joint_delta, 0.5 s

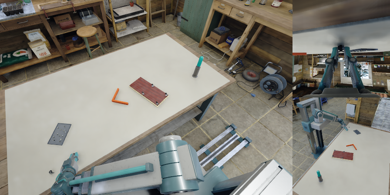R joints -62 61 38 29 -61 -62 -73, 447 364 22, 78 -19 -60, 23 97 -1, 14. Torso joints 680. Base. Camera 18 130 902, 51 -33 -79, -54 -84 0

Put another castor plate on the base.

R500497501501499502503499
